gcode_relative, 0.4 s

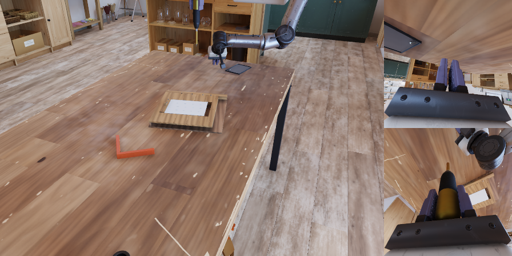R 426 -241 381, -1 1 -100, 17 99 0, 36. L 345 -158 89, -52 -27 -81, 45 -89 2, 7. Base. Camera 1948 346 650, -80 -32 -51, -37 93 0

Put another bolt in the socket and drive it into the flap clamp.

T1 G91 G1 X0.0 Y0.0 Z0.0 A0.0 B0.0 C0.0 S0.3
T2 G91 G1 X-43.4 Y22.0 Z-8.4 A10.2 B-21.7 C-26.9 S7.5
